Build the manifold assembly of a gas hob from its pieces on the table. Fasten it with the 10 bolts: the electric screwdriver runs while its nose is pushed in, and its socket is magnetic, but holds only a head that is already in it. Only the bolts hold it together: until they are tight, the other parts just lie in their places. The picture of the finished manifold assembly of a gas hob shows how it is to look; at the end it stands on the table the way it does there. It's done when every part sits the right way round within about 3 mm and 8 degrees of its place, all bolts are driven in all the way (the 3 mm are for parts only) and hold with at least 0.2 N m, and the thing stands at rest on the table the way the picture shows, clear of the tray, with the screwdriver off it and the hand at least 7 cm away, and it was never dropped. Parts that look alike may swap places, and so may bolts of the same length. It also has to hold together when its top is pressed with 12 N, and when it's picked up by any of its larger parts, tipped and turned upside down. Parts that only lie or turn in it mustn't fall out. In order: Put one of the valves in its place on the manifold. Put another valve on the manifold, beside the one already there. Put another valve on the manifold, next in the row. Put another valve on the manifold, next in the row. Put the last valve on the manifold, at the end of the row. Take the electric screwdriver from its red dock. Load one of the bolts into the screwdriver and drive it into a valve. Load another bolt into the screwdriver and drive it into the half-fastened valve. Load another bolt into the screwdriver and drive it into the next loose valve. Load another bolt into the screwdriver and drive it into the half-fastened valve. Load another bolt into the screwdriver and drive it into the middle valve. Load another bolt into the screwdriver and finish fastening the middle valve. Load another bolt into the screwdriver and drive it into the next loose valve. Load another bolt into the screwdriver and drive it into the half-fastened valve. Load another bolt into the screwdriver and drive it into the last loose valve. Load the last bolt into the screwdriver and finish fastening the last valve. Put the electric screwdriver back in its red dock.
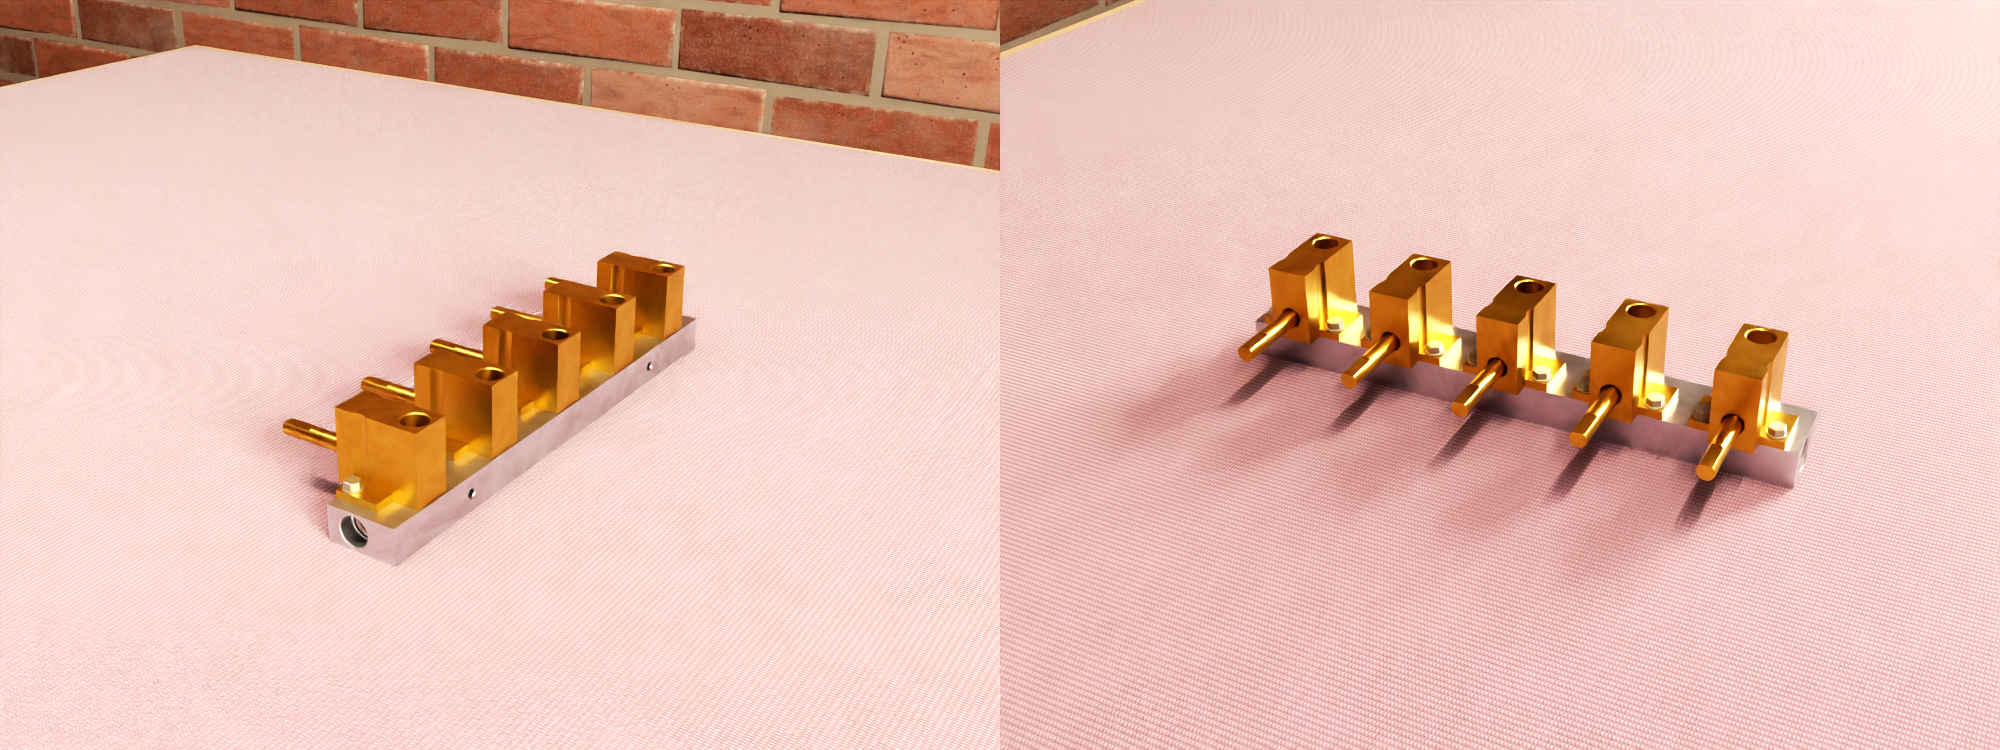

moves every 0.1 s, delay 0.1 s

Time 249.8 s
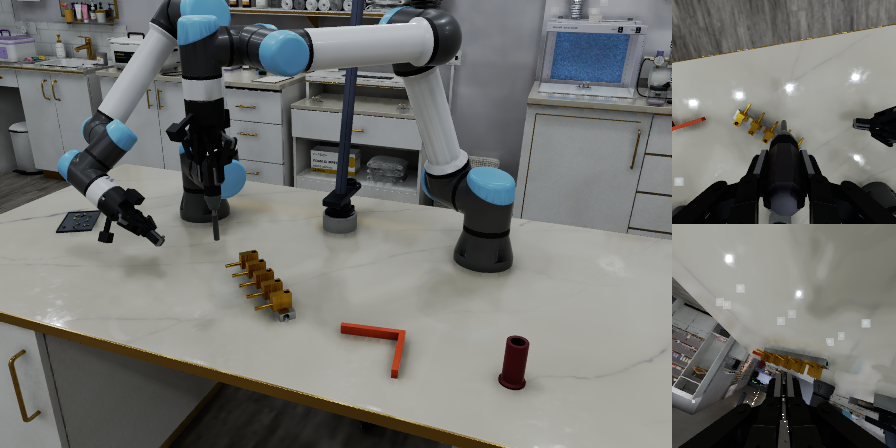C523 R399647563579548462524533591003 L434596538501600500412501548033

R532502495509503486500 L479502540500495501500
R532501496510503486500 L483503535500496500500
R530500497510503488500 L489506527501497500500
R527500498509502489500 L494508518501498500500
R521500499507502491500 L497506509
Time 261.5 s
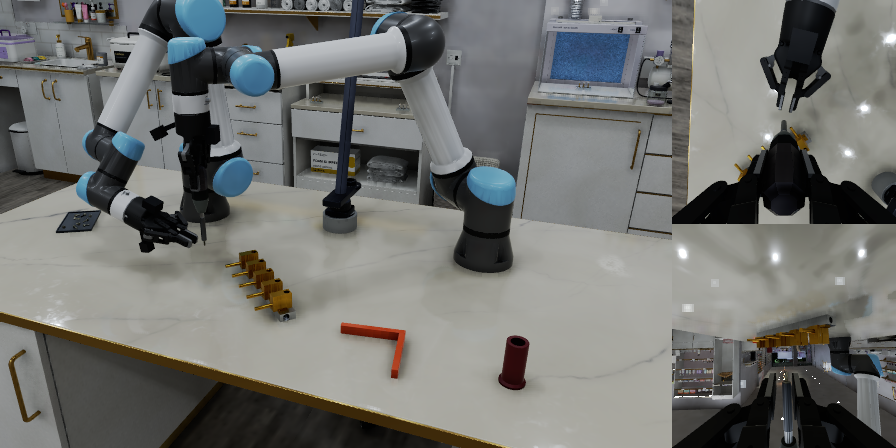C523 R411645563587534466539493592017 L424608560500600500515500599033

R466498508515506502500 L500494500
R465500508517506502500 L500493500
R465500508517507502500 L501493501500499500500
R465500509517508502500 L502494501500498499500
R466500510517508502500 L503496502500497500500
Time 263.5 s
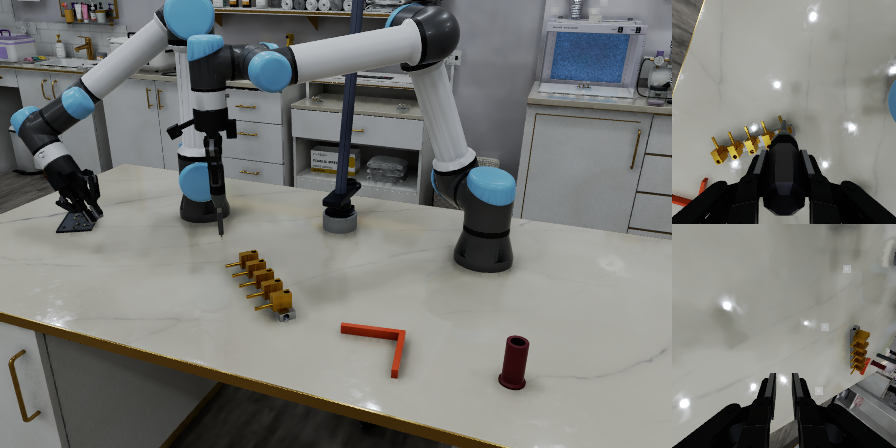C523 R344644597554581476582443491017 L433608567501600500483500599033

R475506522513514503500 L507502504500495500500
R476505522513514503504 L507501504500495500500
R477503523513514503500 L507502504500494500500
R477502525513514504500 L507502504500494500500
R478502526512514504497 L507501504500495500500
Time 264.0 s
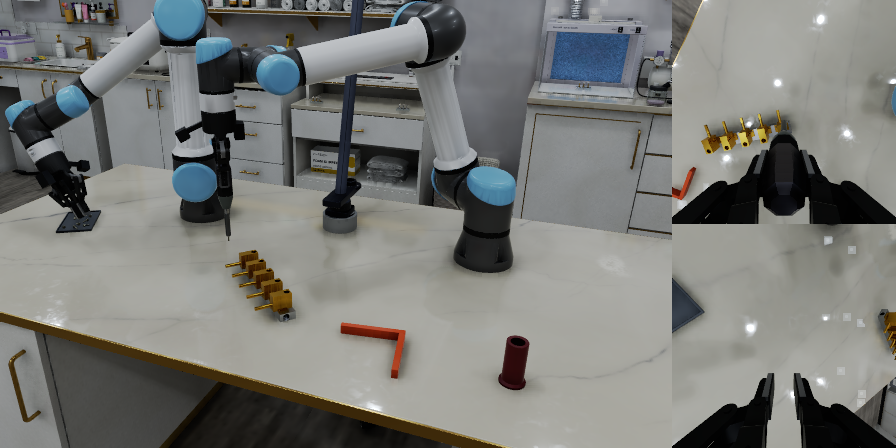C523 R331646610544588483577453457021 L437610569500600500473500596033

R479502526512514504500 L507502505500495500500
R479503526512515504500 L507503505500494500500
R479502526512515504500 L507503505500494500500
R479501527511515503500 L507501505500495500500
R479500528511515504500 L507501505500495500500
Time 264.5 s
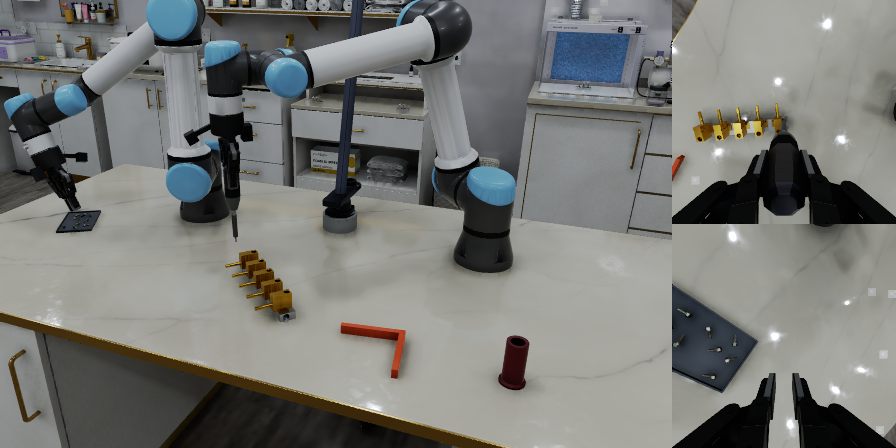C523 R319647624535593490563469429018 L441612572500600500463500593033

R481501528511515504504 L506502504500495500500
R482502528511515504500 L505503503501495500500
R483501529511515504496 L504503502500496500500
R485500528511515504500 L503503501500498500500
R487502527510515504500 L501504500
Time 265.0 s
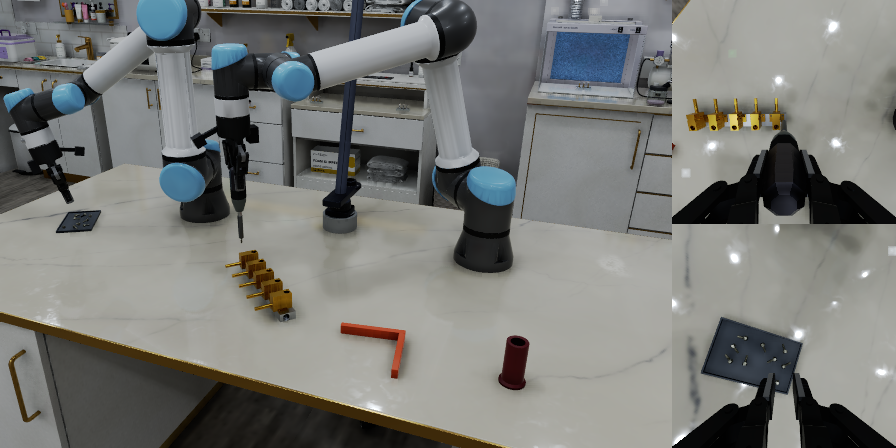C523 R310647640527596500541488410019 L444614573500600500456500590033

R491507524508512504500 L500505499
R495514520507509503500 L500505499
R499520514505506502500 L500505499
R504523508503503501500 L500504500
R507523505501501501500 L500503501
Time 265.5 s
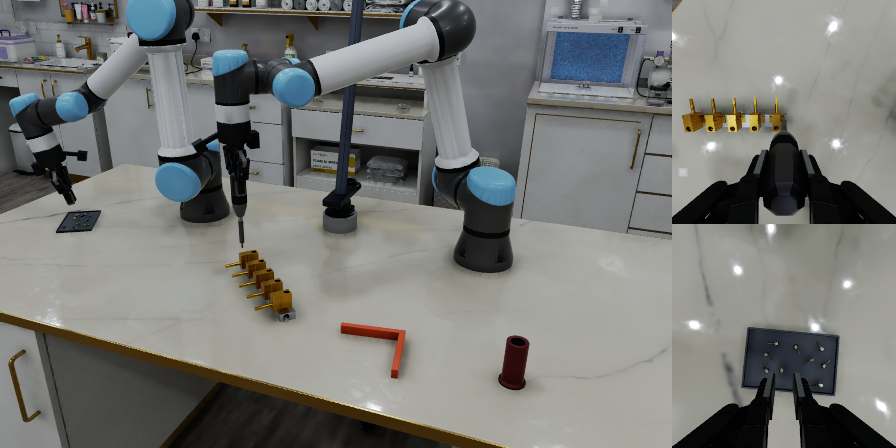C523 R308656649524597506526499404019 L444617573500600501456499590033

R506518502
R504511500 L501501500
hold
hold
hold
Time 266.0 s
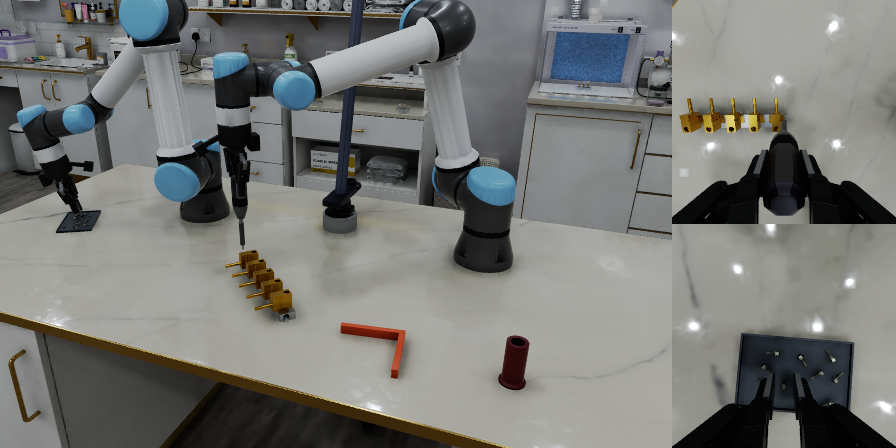C523 R310661650523597506526500404019 L444618573500600501456500590033

hold
hold
hold
hold
hold
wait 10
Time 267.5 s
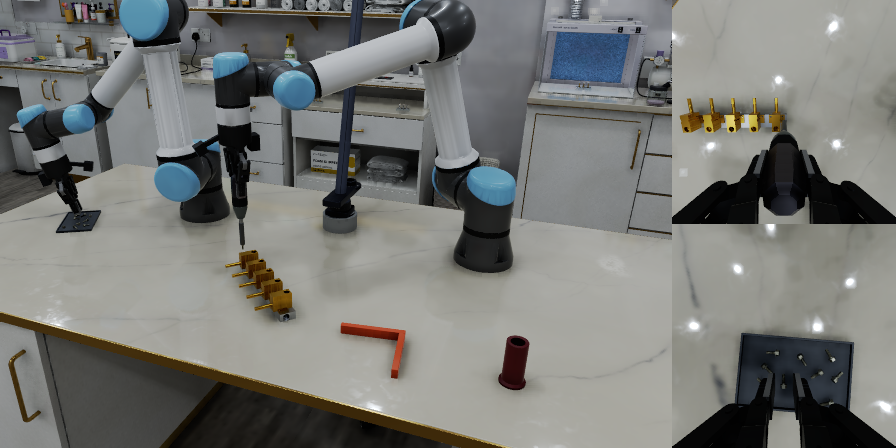C523 R310661650523597506526500404019 L444618573500600501456500590033

L500501500
L500503500
L500506500
L500508500500499500500
L500509500
L500508500
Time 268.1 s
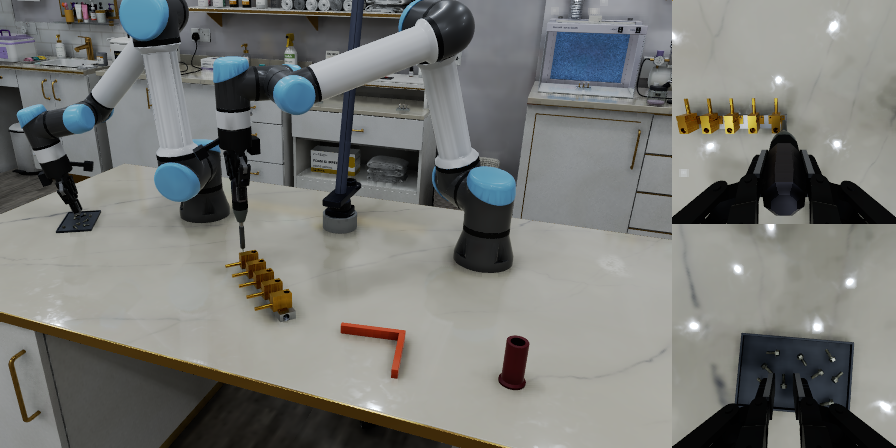C523 R310661650523597506526500404019 L444621573500600501455500589033

L500507499
L500506499
L500504499
L500502500
hold
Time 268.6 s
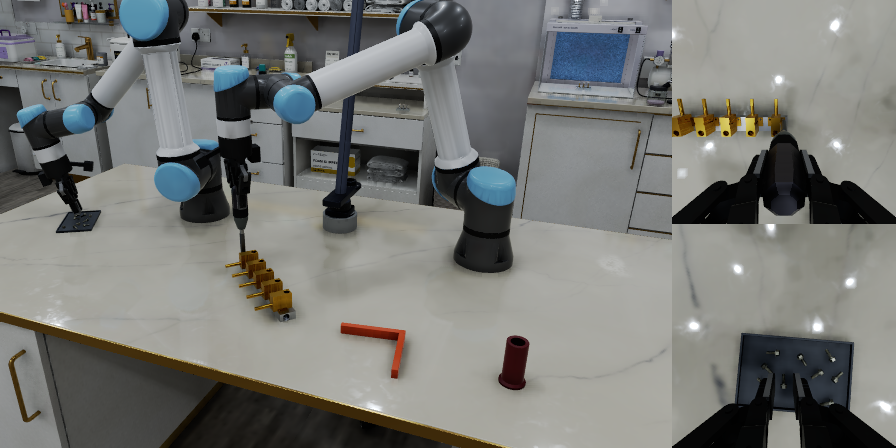C523 R310661650523597506526500404019 L444625572500600501455500589033

hold
hold
hold
hold
hold
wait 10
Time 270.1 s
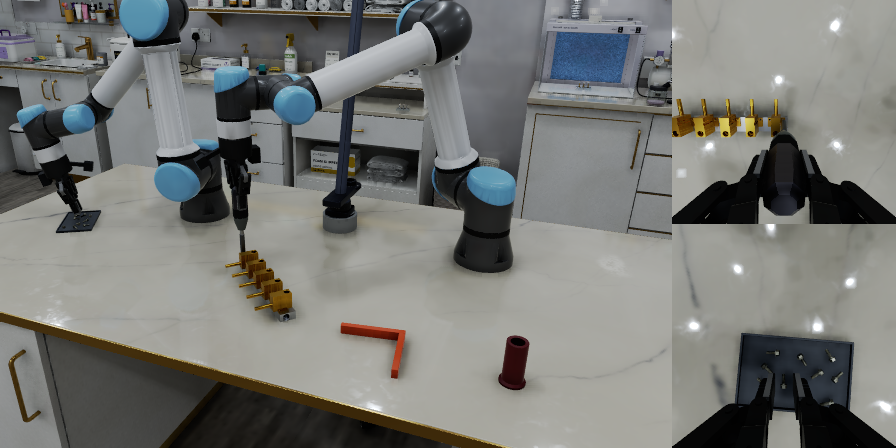C523 R310661650523597506526500404019 L444625573500600501455500589033

hold
hold
hold
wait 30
R500500500500500500503
R500501500500500500503
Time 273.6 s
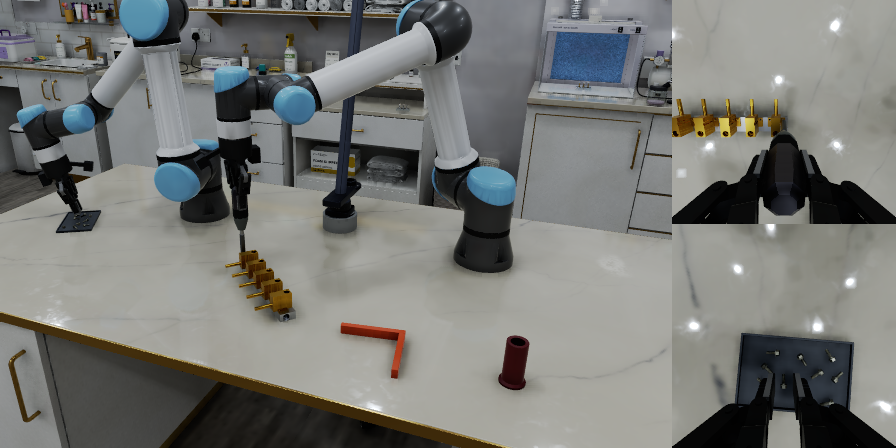C523 R310661650523597506526500404019 L444625573500600501455500589033

R499501500500500500492 L501500499
R499502500 L500501498
R500503500500500500491 L499501498
R501504500 L500502500
R500504500500499500500 L500502500
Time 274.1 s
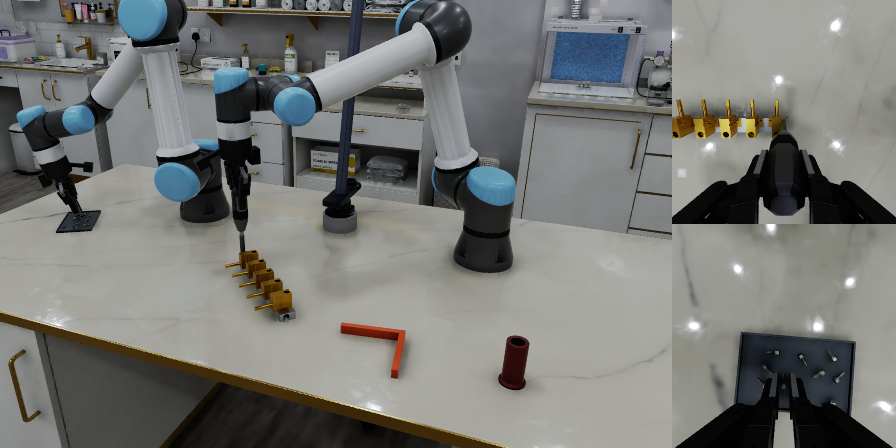C523 R310662650523597506526500404011 L444626572500600501455500589033

R500504500 L500501500
hold
hold
R500500500500500500503
R500500500500500500503
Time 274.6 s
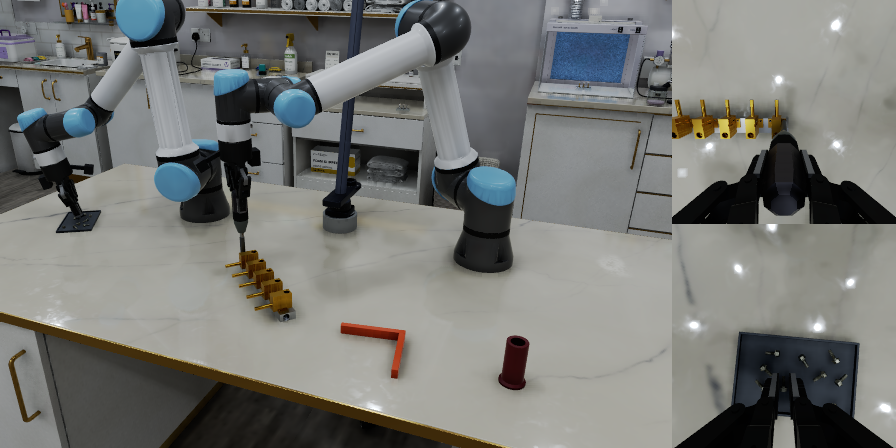C523 R310663650523597506527500404011 L444626572500600501455500589033

R500500500500500500503
R500500500500500500496
hold
hold
hold
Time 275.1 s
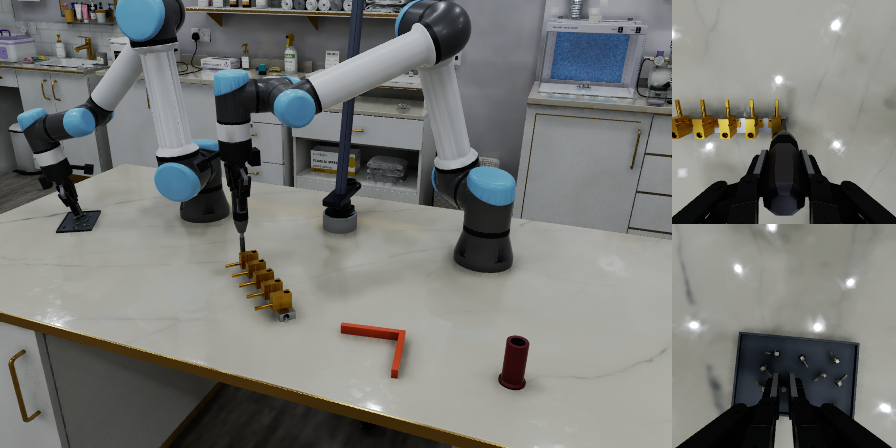C523 R310663650523597506527500404009 L444626572500600501455500589033

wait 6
R500501500 L500500500
L500501500
R501502500 L500503500
R501504501 L500504499
R501505501 L501504499
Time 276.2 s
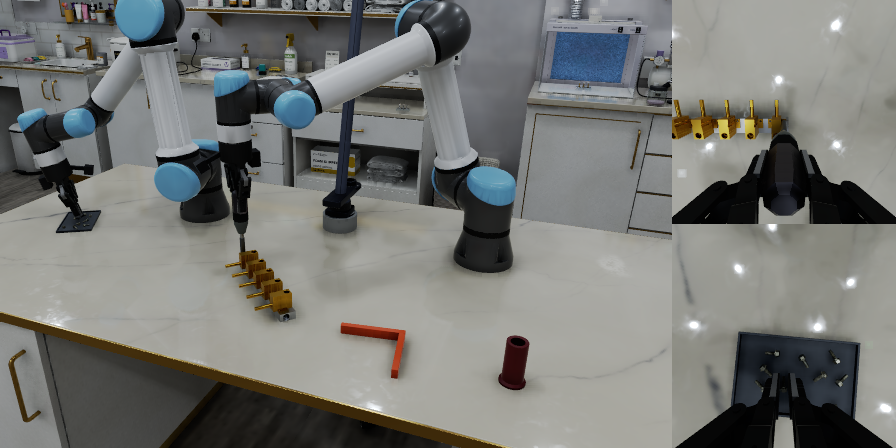C523 R310664650523597506527500404009 L444628572500600501455500589033

R501504500 L501504500
R500502500 L500504500
R500502500
R501502500 L500503499
R501502500
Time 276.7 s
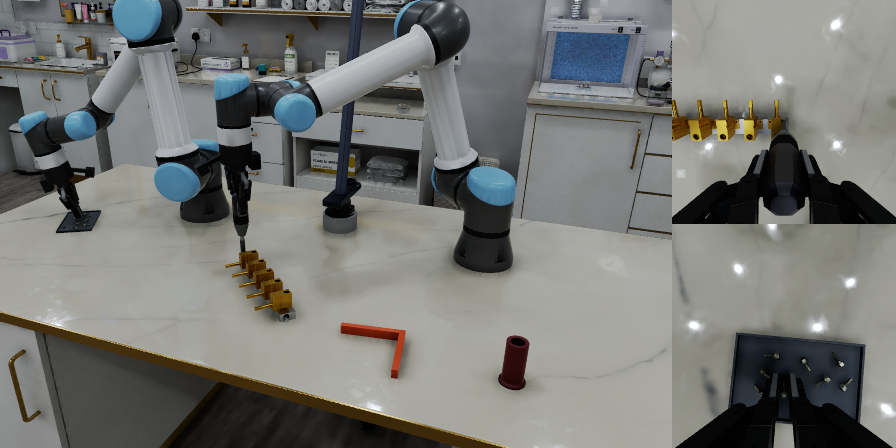C523 R310666650523597506527500404009 L444629572500600501455499589033

L500503500
R500501500500500500491
L500503501
L500504500
hold
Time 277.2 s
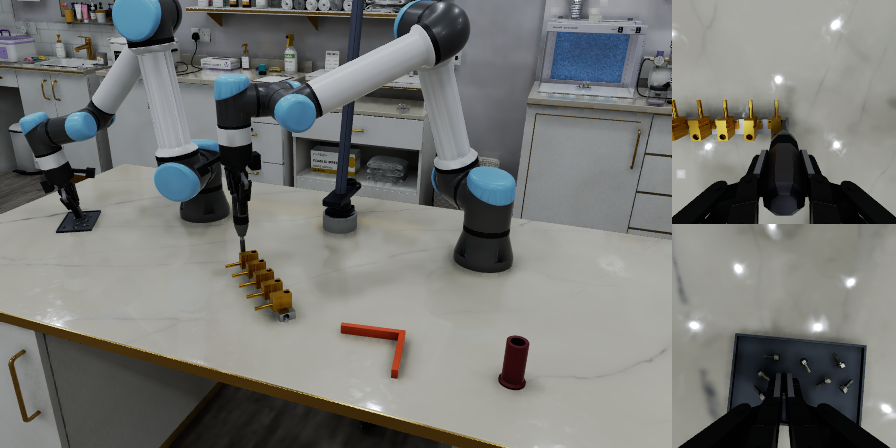C523 R310666650523597506527500404003 L444629572500600501455499589033

hold
hold
hold
L500503500
L500504500
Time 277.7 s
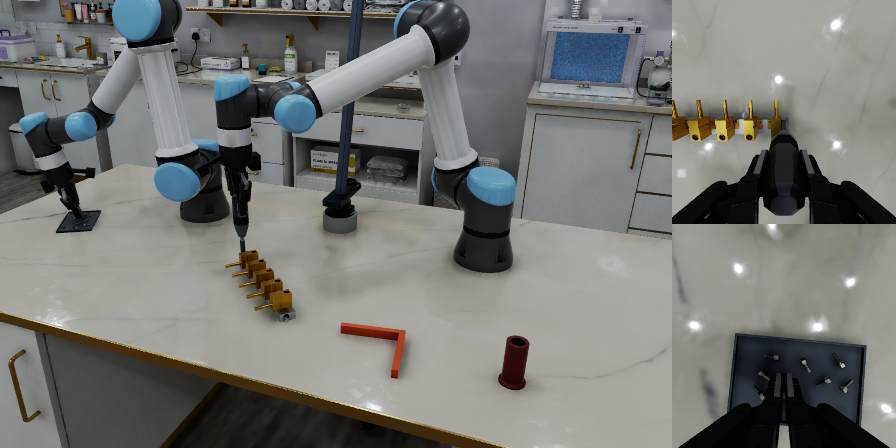C523 R310666650523597506527500404002 L444629572500600501455499589033

hold
L500504500
hold
hold
L500504501
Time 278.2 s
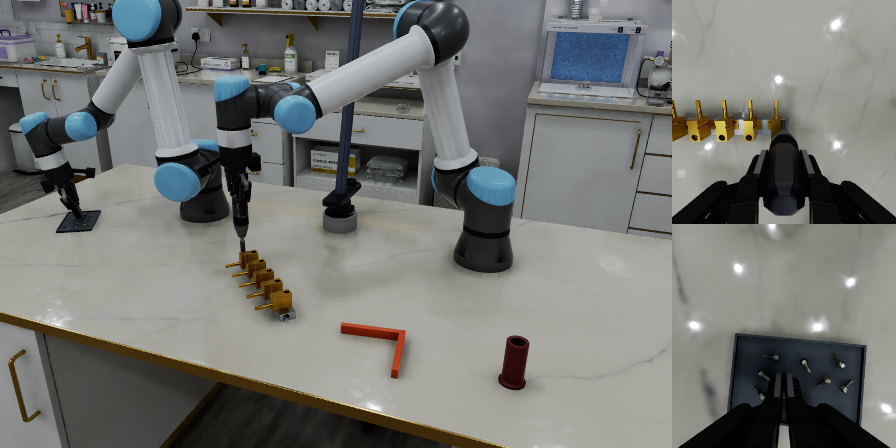C523 R310666650523597506527500404002 L444630572500600501455499589033

hold
hold
L499504500
hold
L500504500
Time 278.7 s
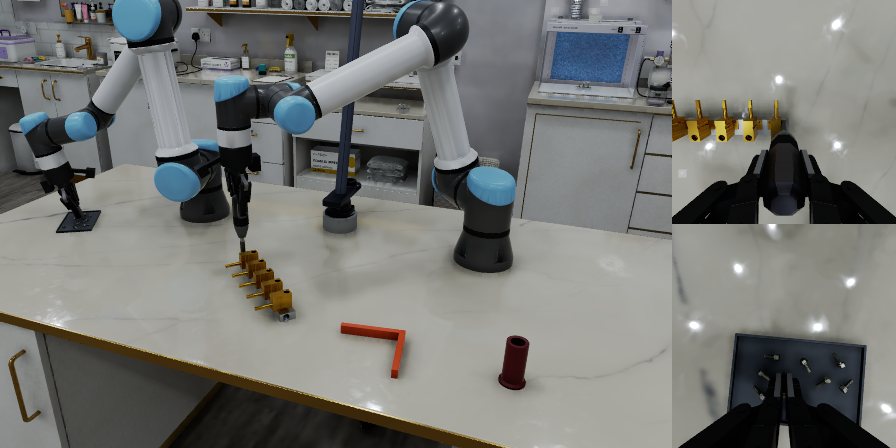C523 R310666650523597506527500404002 L444630572501600501455500589033

hold
hold
hold
hold
hold
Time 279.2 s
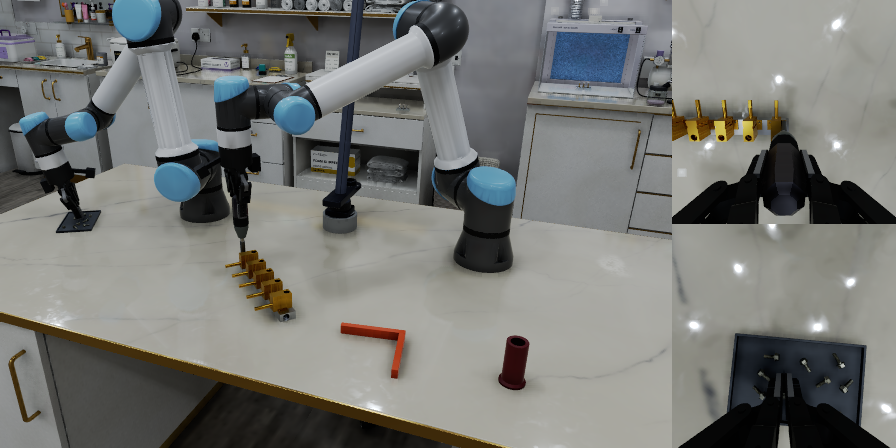C523 R310666650523597506527500404002 L444630572500600501455500589033

hold
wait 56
R500499500
R499496500 L500503500
R497489500 L500502500
R497480499
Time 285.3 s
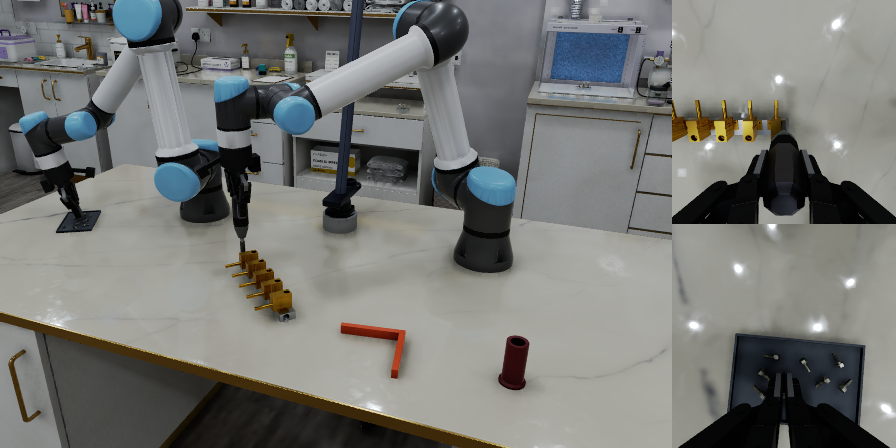C523 R310665650523597506527500404002 L444630572500600501455500589033

R498472497500499500500 L500501500
R499466496499498500500 L500500500
R501467491498496499500 L500499500
R504473484496493498500 L499499500
R509483477494490497500 L499498500
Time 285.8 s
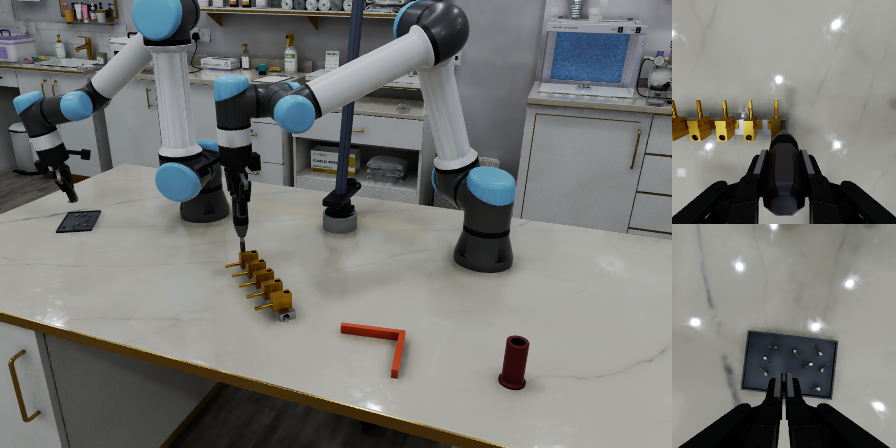C523 R310649646523597505532498405002 L444629572500600501455500589033

R512493472492487497500 L500496500
R514501469490485497500 L500495500
R514502468489485498500 L499494500
R515502468489485498500 L499495500
R517502467489484497500 L501496500
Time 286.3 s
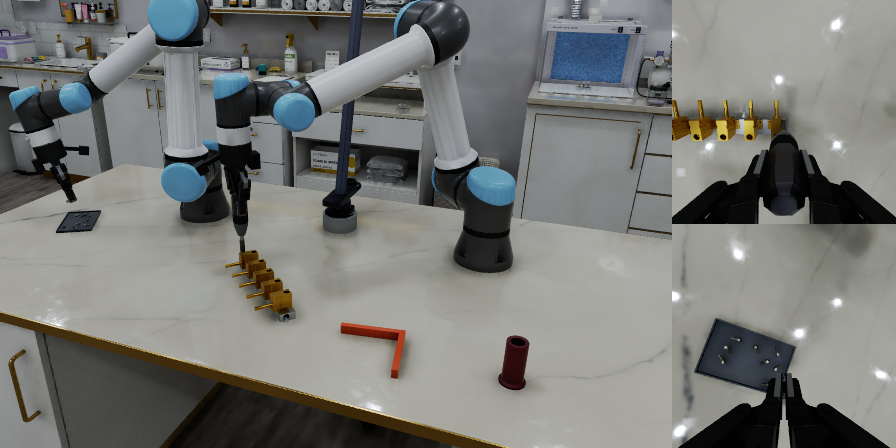C523 R316646631527596497555482418002 L443628572500600500455500589033

R518501468490484497500 L501495500
R519499469489485498500 L500494501
R520497469489485498500 L499491502
R520497470489485498500 L499489502
R520497471489485498500 L499487501
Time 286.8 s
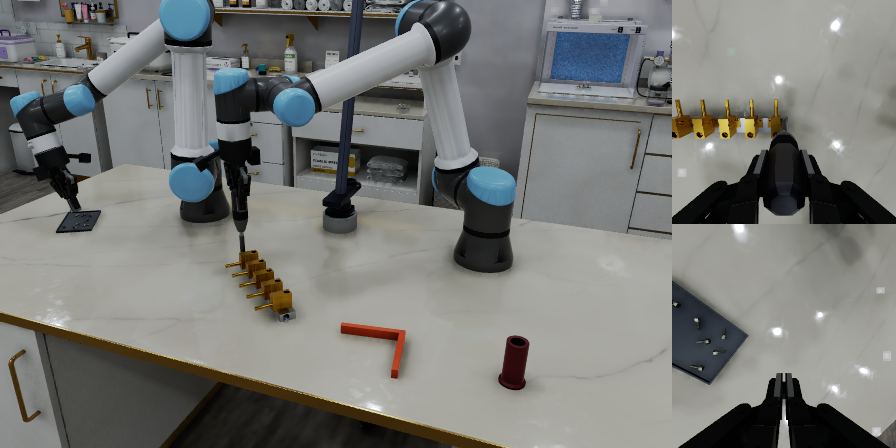C523 R327646613533594488575466443002 L443625573500600500455500589033

R521497470488485498500 L500484500
R522497471488485498500 L501483500
R524496473488485498500 L501483500
R525496474488485498500 L499483499
R526497476488486498500 L495483497500498500500
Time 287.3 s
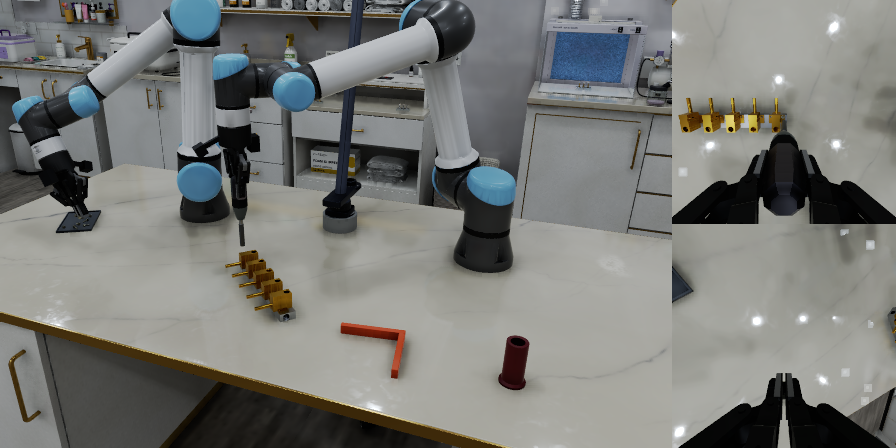C523 R339644598541589479586455475002 L444616573500600500455500589033

R527498476488486498500 L492485495500497500500
R528498475488486498500 L491487494500496499500
R529498476488485498500 L489489493500494500500
R530499477487486498500 L487490492500494500500
R529500479487486498500 L486489492500494500500
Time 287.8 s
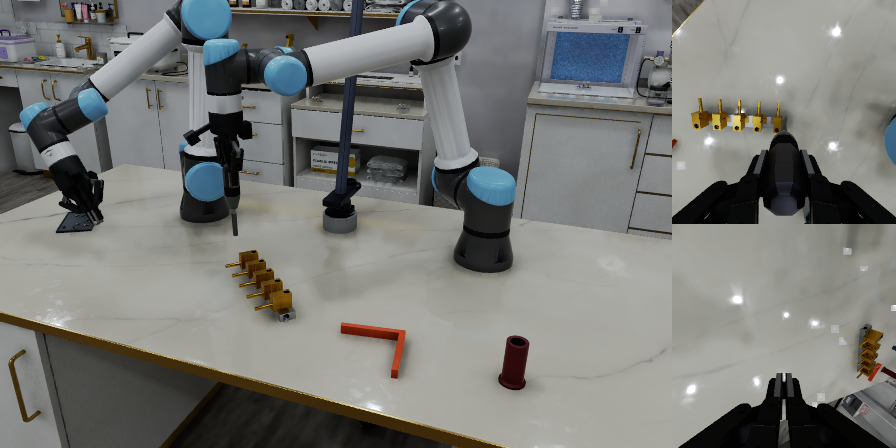C523 R355642584550582473586451510002 L439609570500600500448500586033

R529503481487486498500 L486488492500494500500
R529505482487487498500 L487488491500494500500
R530506483487487498500 L487489490500494500500
R532505483486487498500 L487490490500493500500
R533504482486487498500 L487490491500493501500
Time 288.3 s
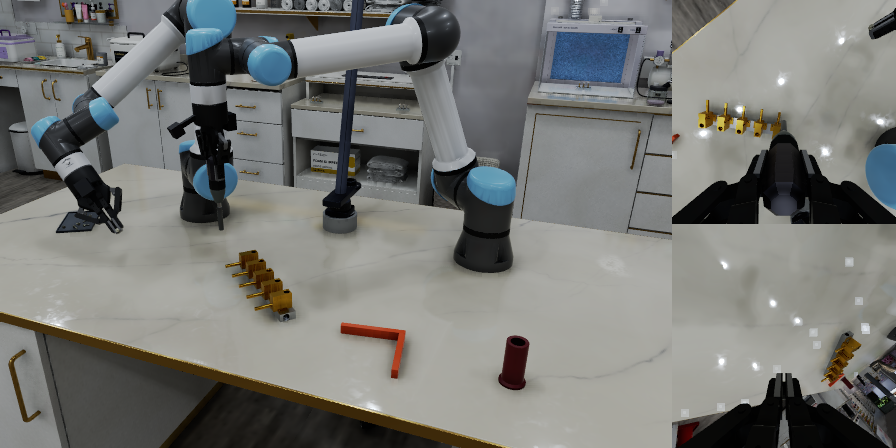C523 R371644574560574469578455543002 L431604565501600500439500579033

R534503483486487498500 L488490491500493500500
R536503486486488498500 L488489490500493500500
R536502487486488498500 L490491491500494500500
R536502488485488497500 L491493492500495500500
R536503490485489497500 L493496494500496500500
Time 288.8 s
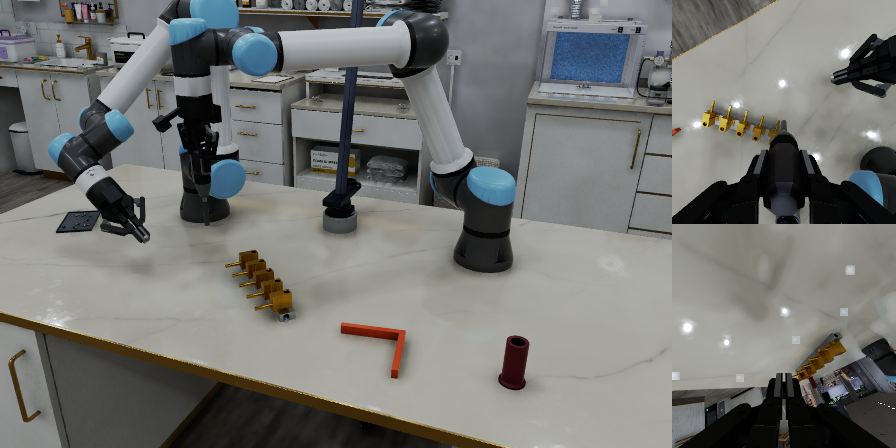C523 R388646566569565467564466568002 L426599560501600500430500571033

R537503492485489497500 L495499496
R538501493485489498500 L497501499500499501500
R538500493484489497500 L499504500
R536500495485490497500 L500504500
R532500498487492497500 L500504500
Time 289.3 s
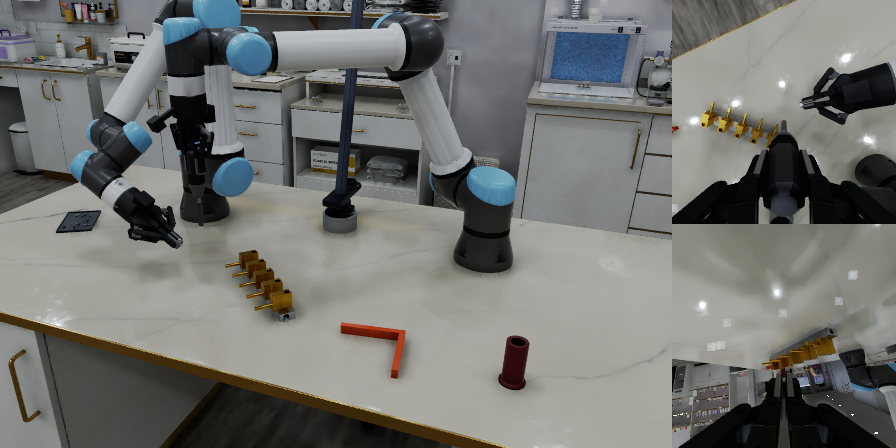C523 R411646561580551467544488589002 L423600558500600500427500568033

R526500499490494498500 L500503500
R517500500493496499500 L500502501
R510500500496498499500
L500500500
hold
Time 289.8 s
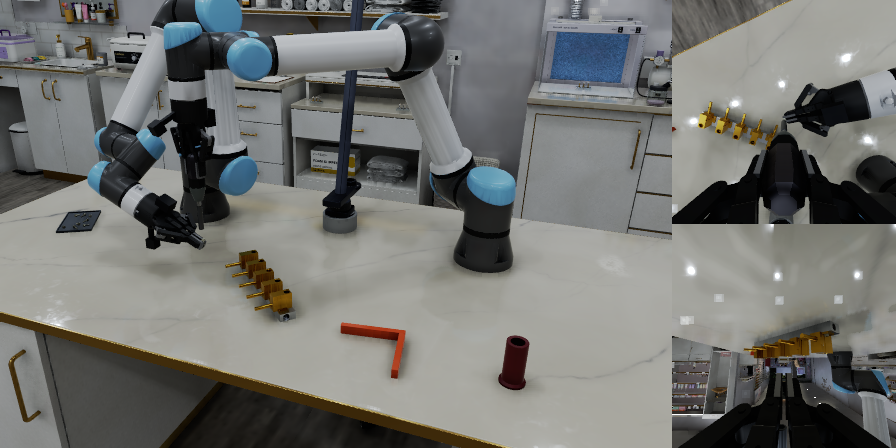C523 R421646561584544468536500593002 L423601559500600500427500568033

hold
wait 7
L501500500
L501502501
L502506501
L503510501
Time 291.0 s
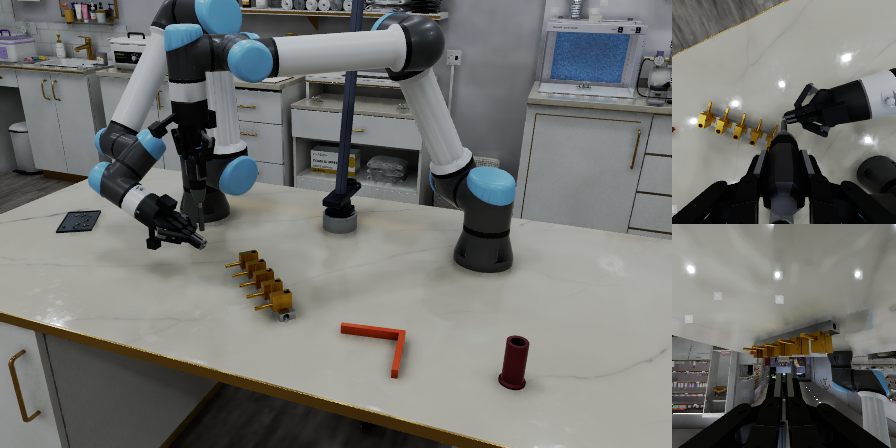C523 R421646561584544468536499593002 L424603559500600500427500568033

L503510501
L502508502
L500504501
L500503500
L499501500
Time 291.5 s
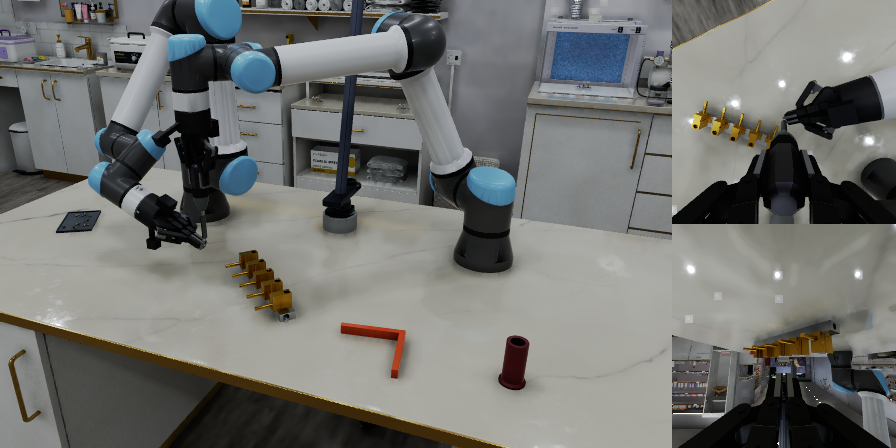C523 R421646561584544468536499593002 L424607559500600500427500568033

L499501500
hold
L500499499
hold
L501499500
L501499501
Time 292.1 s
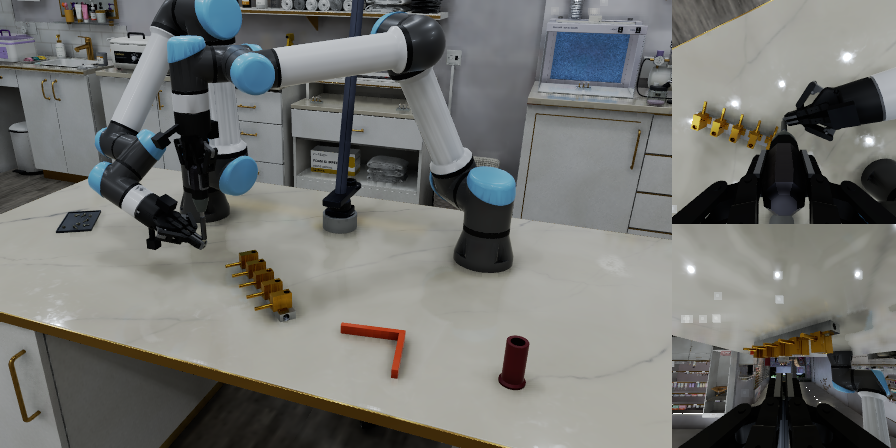C523 R421646561584544468536499593002 L424608559500600500427500568033

L500499502
L499499502
L498499501
L498499499
L499499498
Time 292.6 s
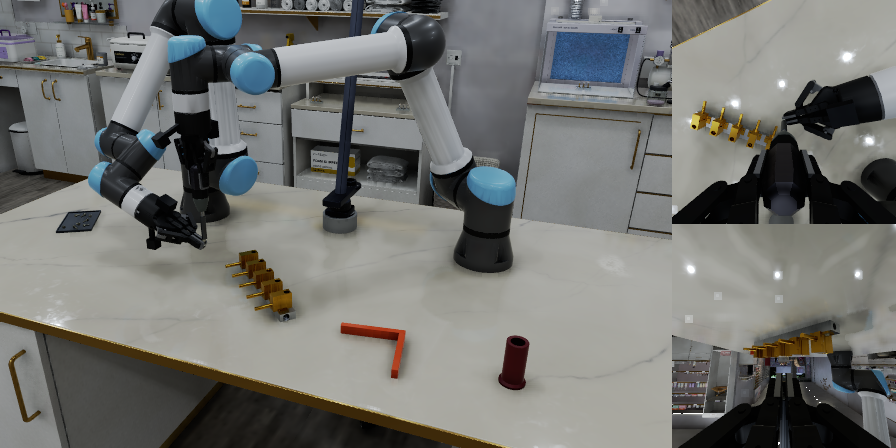C523 R421646561584544468536499593002 L424608560500600500427500568033

L500499499500505500500
L501499500500511500500
L501499500500513500500
L501500500500513500500
L501500500500506500500
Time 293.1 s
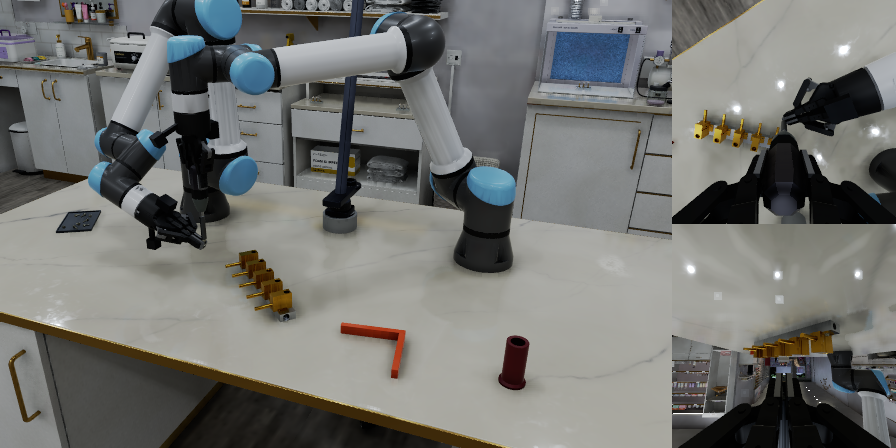C523 R421646561584544468536499593002 L424608559500600500439500579033

L501500500500497499500
L500499500499492499500
L500500500499490499500
L500500499500490500500
L500500499500491500500
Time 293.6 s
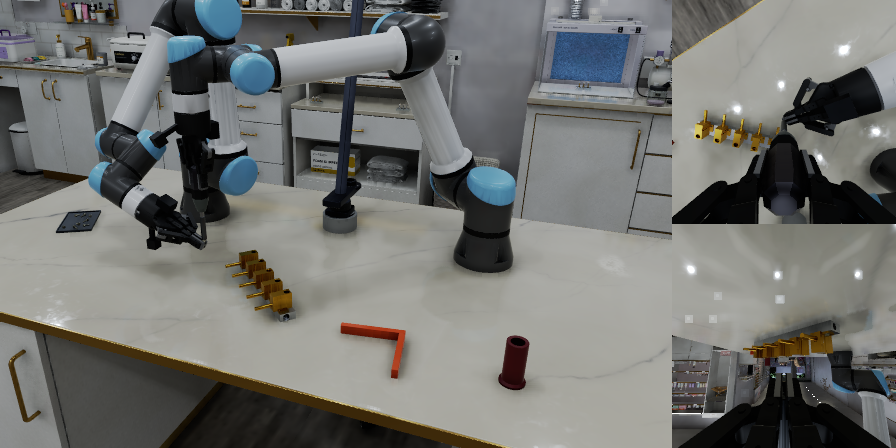C523 R421647561584544468536499593002 L424608559500600500432500573033

L500499500500496499500
L500500500499502499500
hold
hold
hold
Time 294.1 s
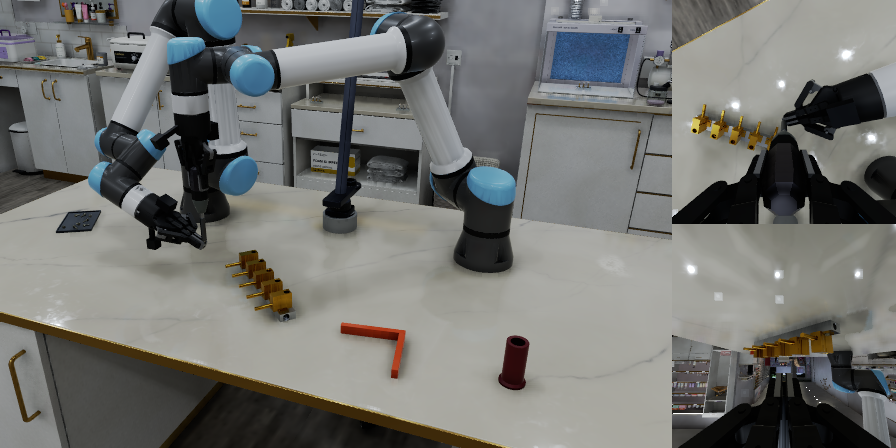C523 R421646561584544468536499593002 L424609559500600500430500571033

hold
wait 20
R500501501500500500514
R500501501500500500511
L500499501500501500500
L500499501
